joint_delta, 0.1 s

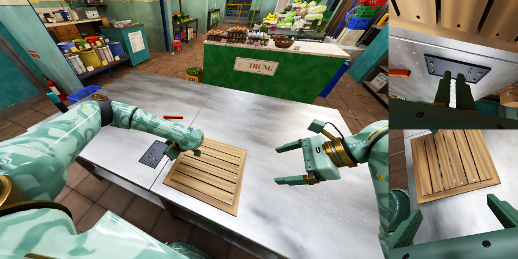R joints 44 27 -19 113 125 -134 12, 461 -137 192, 1 59 -81, 100 -3 -1, 110. L joints 84 38 -105 109 110 -137 36, 436 284 60, 5 62 -78, -100 5 -3, 10. Torso joints 285. Base. Head 23 46. Camera 162 32 561, 64 27 -72, 39 -92 0

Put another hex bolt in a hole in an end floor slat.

L522499411491522446558500 B500500500 E501500
